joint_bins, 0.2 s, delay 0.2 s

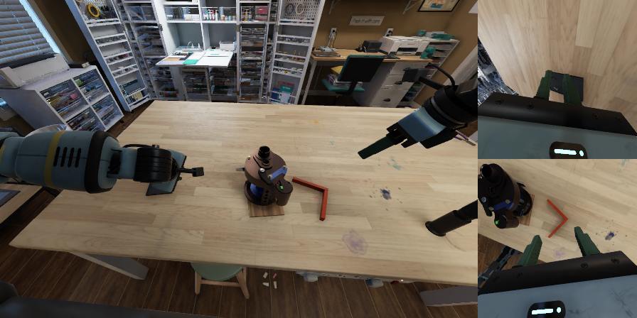R joints 116 63 -65 110 91 -89 12, 522 -297 272, 31 22 -93, 57 -82 0, 64. L joints 128 47 -115 121 47 -73 -16, 546 236 102, 57 13 -81, -81 23 -54, 22. Torso joints 378. Base. Head 4 45. Camera 206 6 522, 71 5 -70, 8 -100 0

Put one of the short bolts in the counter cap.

130 128 129 128 129 126 128 149 128 140 115 127 99 139 85 42 126 128 128 128 128 128
